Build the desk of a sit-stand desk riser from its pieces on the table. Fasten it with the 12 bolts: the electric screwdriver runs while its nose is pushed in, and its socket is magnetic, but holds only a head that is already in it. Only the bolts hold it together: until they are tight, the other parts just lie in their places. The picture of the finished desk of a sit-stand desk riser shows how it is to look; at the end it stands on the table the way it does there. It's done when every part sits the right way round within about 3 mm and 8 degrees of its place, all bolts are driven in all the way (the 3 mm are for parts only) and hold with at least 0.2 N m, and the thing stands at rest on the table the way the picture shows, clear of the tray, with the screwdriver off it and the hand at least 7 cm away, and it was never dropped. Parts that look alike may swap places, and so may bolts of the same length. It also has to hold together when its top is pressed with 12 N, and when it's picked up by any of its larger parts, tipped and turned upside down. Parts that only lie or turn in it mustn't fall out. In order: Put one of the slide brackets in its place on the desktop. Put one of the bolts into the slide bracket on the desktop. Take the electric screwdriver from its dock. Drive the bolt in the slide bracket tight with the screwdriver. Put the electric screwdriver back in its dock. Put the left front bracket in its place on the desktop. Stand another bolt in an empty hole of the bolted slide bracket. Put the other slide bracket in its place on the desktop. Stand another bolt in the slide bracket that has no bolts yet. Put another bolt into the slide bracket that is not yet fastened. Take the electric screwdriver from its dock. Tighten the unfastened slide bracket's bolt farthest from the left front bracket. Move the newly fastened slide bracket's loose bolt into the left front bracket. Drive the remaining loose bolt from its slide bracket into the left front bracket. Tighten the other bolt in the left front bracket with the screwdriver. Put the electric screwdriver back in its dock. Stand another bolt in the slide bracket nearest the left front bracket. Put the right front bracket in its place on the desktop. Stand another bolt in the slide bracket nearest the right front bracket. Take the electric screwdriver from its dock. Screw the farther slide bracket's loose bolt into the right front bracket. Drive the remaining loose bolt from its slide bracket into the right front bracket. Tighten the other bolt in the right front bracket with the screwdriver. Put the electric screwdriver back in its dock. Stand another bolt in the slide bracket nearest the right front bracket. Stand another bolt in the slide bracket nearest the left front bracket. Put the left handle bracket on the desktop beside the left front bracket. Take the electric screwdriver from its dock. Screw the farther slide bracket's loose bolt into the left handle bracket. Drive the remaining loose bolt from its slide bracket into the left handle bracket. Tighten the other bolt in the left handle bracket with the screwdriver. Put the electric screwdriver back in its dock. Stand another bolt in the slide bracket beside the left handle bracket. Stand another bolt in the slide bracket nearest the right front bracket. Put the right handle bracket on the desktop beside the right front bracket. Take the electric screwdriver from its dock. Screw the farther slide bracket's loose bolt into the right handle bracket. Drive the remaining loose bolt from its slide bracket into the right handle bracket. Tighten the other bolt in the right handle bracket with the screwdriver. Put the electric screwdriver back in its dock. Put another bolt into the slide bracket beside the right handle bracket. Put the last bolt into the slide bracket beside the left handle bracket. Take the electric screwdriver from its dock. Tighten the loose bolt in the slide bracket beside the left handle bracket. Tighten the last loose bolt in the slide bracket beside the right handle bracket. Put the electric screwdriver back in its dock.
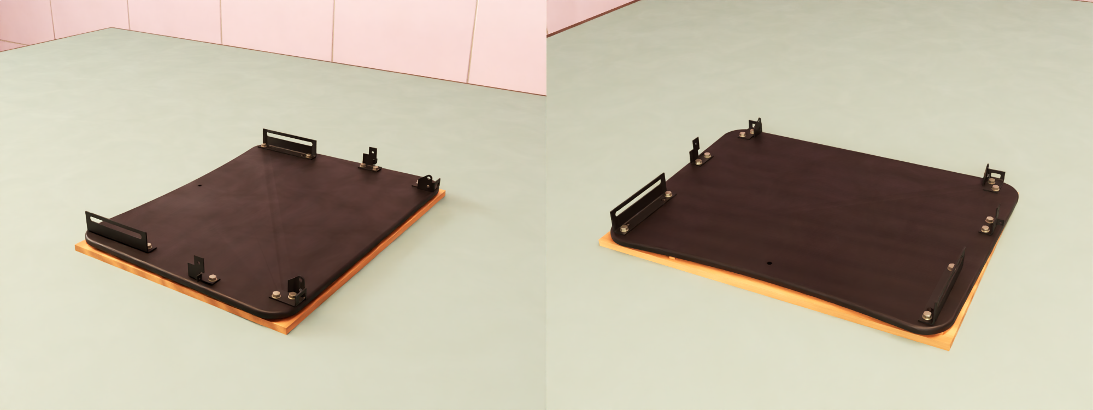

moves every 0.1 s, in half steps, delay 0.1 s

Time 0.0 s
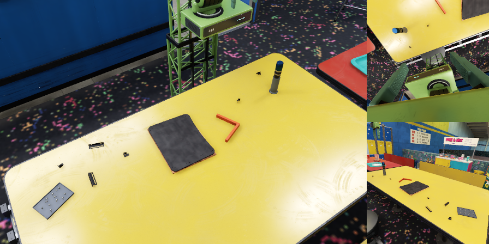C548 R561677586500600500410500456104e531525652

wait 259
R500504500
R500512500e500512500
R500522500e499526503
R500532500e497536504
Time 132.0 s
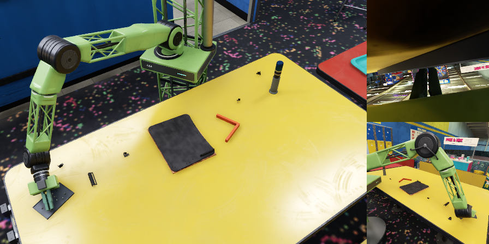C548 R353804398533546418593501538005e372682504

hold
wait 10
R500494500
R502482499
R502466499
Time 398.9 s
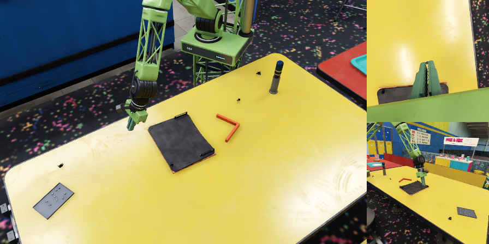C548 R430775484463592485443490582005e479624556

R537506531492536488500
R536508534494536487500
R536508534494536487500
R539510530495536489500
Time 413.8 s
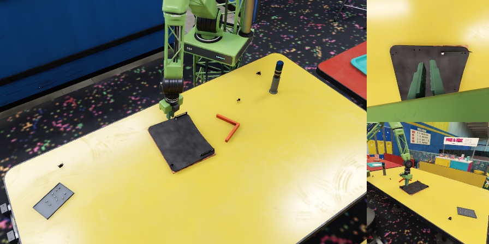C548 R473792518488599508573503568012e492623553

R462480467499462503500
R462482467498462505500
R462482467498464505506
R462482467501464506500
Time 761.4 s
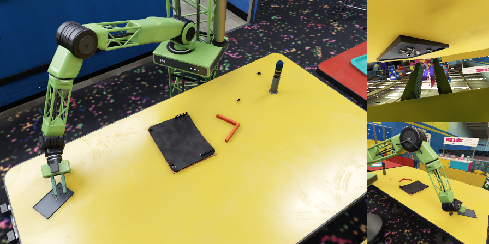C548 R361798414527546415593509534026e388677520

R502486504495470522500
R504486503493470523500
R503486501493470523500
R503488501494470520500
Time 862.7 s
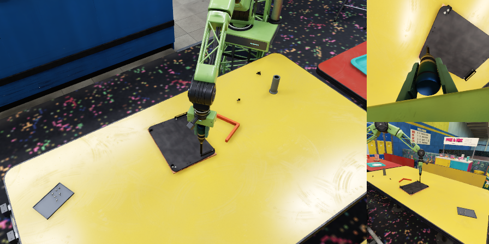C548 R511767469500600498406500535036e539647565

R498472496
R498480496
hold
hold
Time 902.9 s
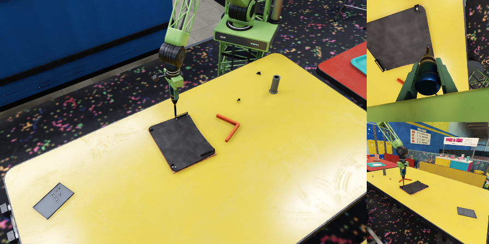C548 R481764526499600499453500588036e521619598

R505510502
R503510501
R500510500
R500512500
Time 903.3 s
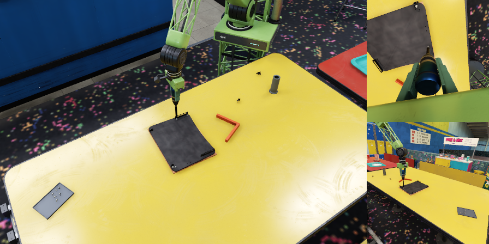C548 R482766527499600499453501588036e521620597

R500512500
R498512501
R499506503
hold
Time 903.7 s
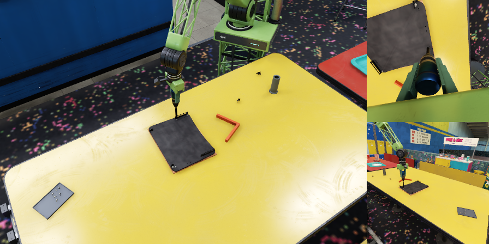C548 R481769527499600499453500588036e520621596

R500498500
hold
R502500499
hold
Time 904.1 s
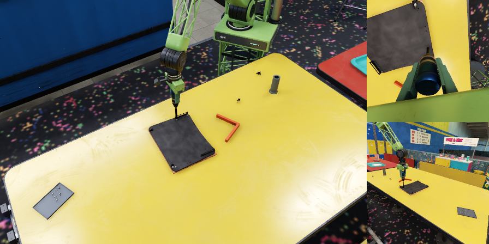C548 R481769527499600499453500588036e520622596

R501498502
hold
R498498501
hold
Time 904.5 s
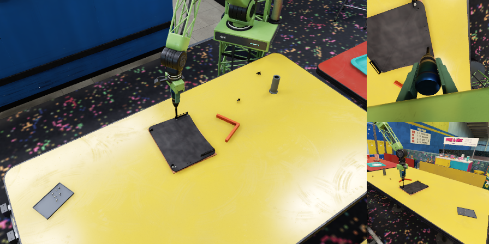C548 R482769527499600499453501588036e520621596

R499498498
R501498497
hold
R500500500
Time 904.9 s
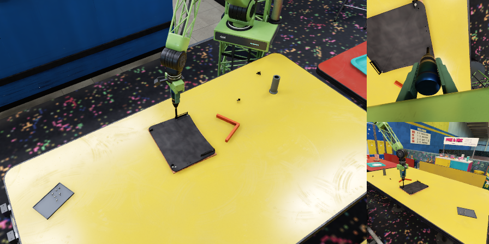C548 R482770527499600499453500588036e520622596

R501500502
hold
R501500502
hold
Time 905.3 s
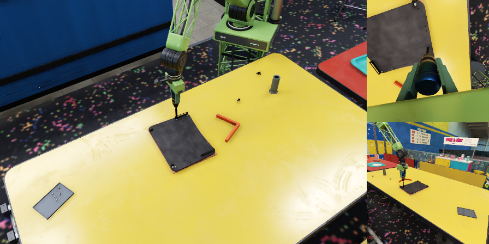C548 R482770527499600499453500588036e520622596

hold
R499498498
hold
hold
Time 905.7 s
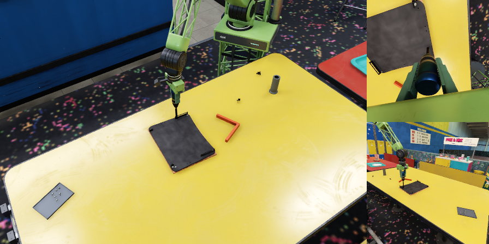C548 R482770527499600499453500588036e520622595

hold
R501498502
R501500502
hold
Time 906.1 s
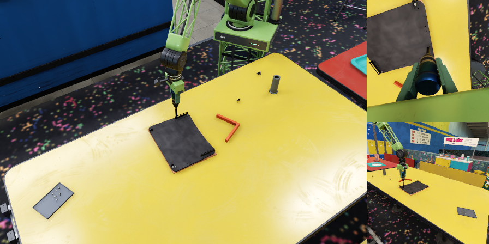C548 R482770527499600499453501588036e520622595

hold
R500498500
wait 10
R500498500502496499500
R500498500502484499500
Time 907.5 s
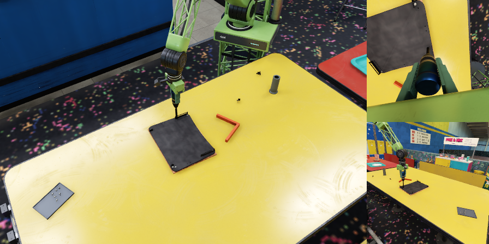C548 R482770527499600499453501588036e520622595

R500500500500470500500
R501498502500462500500
R501498502502462499500
R500498500502462499500
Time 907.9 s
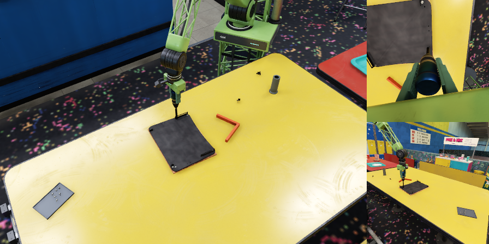C548 R482770527499600499437500578036e520622595

R500498500502462499500
R501498502500462500500
R501498502500462500500
R500498500502462499500
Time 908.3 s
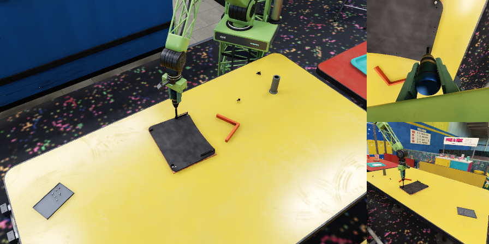C548 R481770527499600498418500557036e520622595

R500496500502466499500
R501488502500480500500
R501478502
R500472500
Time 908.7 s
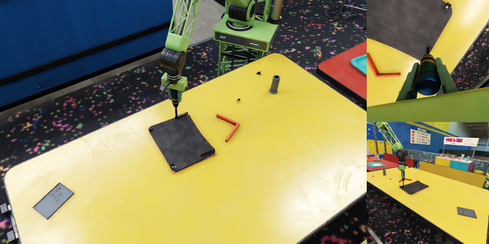C548 R481769527500600498407500536036e520621596

R498472496
R498474496
R497478495
hold
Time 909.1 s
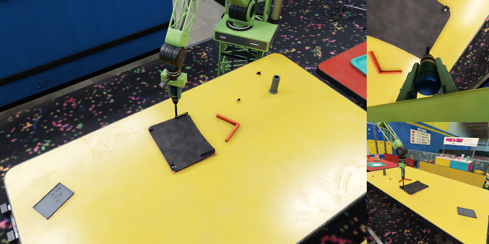C548 R481764527500600499407500536036e521619598

hold
R500498500
hold
hold
hold
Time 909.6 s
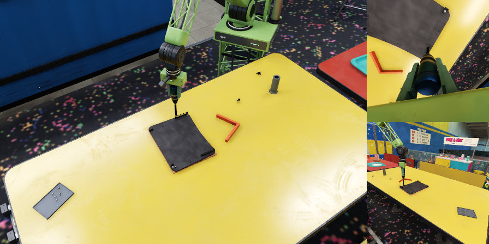C548 R481762526500600499407500536036e522619598

hold
hold
hold
hold
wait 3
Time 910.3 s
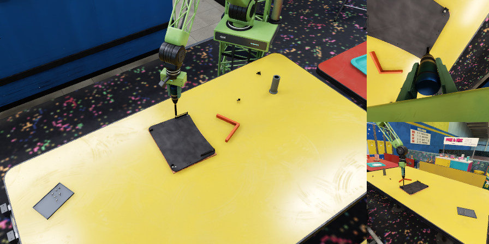C548 R481762526500600499407500536036e522619598

hold
hold
hold
hold
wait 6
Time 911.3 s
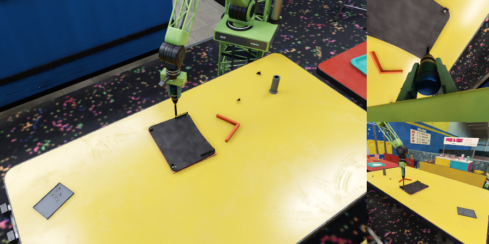C548 R481762526500600499407500536036e522619598

hold
hold
hold
hold
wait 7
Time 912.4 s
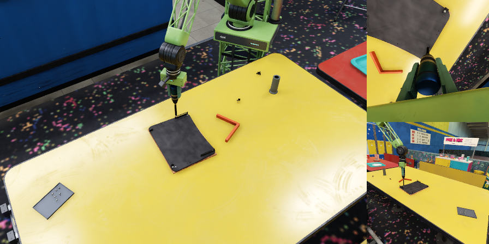C548 R481762526500600499407500536036e522619598

R499496498
R491490495500506500500
R480484492498514501500
R466480485498522501500
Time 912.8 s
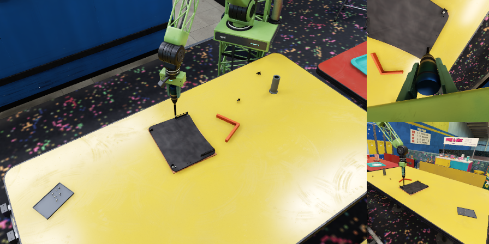C548 R480761525500600498408500539036e521619599

R456478477498528501500
R449480473498534501500
R445484473496536502500
R445490473498536501500
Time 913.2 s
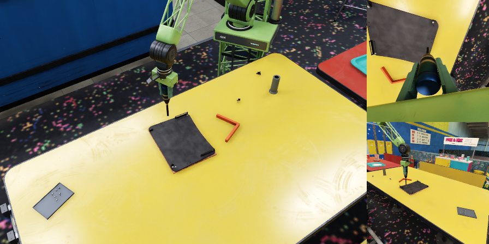C548 R470757521499600497419500559036e518621598

R445496473500538500500
R446504475499538498500
R446512475499536498500
R451514477502532499500
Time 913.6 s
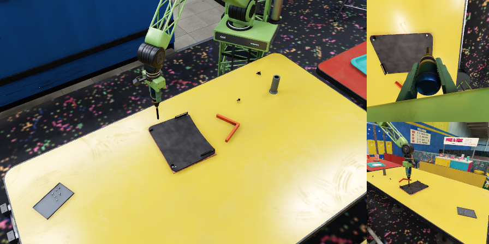C548 R458757515499600497438501579036e511627596

R460518481502526499500
R474518488500516500500
R486518493500510500500
R494508496
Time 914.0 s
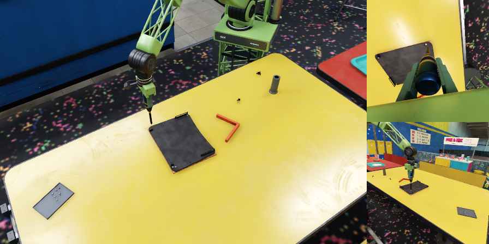C548 R450762511499600499453501588036e505634592

hold
R500498500
hold
hold
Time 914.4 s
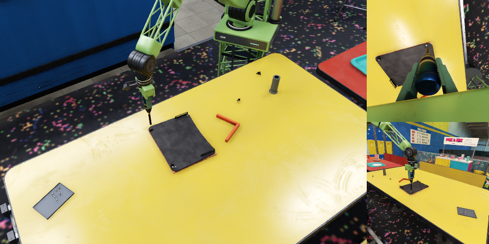C548 R450762511499600499454501589036e504635591

hold
hold
hold
hold
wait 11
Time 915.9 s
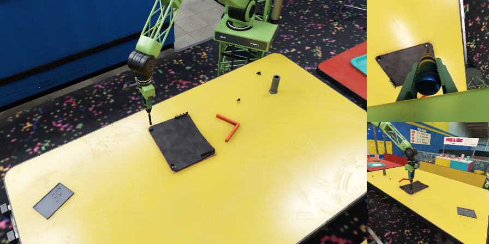C548 R450762511499600499454501589036e504635591

hold
hold
hold
hold
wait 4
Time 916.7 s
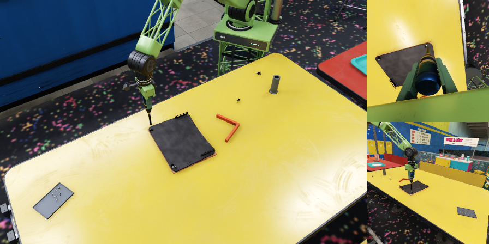C548 R450762511499600499454501589036e504635591

hold
hold
hold
hold
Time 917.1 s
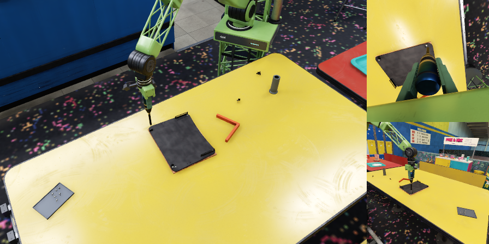C548 R450762511499600499454501589036e504635591

hold
hold
hold
hold
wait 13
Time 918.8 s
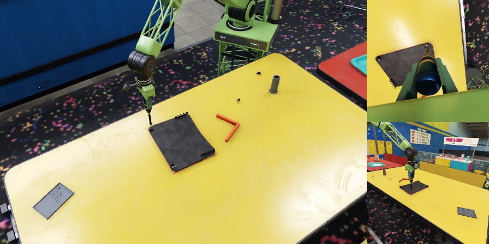C548 R450762511499600499454501589036e504635591

hold
hold
hold
hold
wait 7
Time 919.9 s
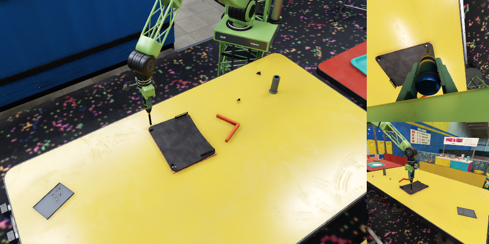C548 R450762511499600499454501589036e504635591

hold
hold
hold
hold
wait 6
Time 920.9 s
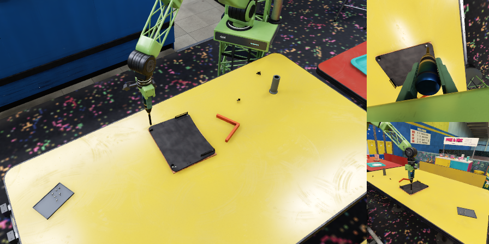C548 R450762511499600499454501589036e504635591

hold
hold
hold
hold
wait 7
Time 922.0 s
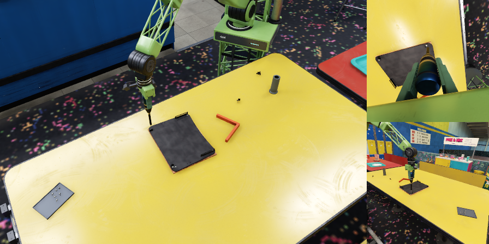C548 R450762511499600499454501589036e504635591

hold
hold
hold
hold
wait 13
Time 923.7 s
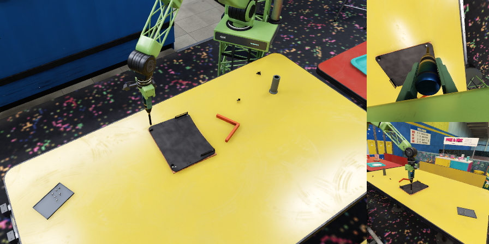C548 R450762511499600499454501589036e504635591

hold
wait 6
R501500502
R504504503
R506510504
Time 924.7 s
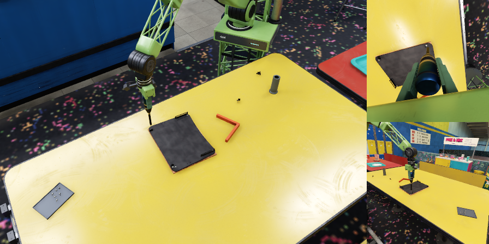C548 R450763511499600499454501589036e504635591

R505512502
R503512501
R501514502
R501514502
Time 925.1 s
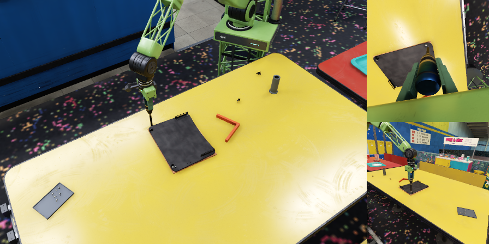C548 R451765511499600499454501589036e504636590

R503514501
R502510499
R499506498
R499500498
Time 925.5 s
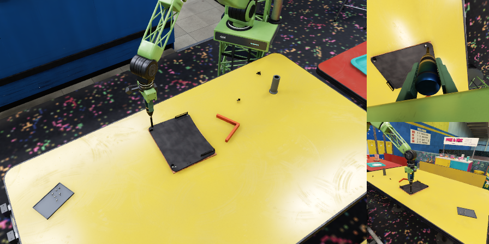C548 R451769512499600499454500589036e504638589

hold
R503496501
hold
R501498502
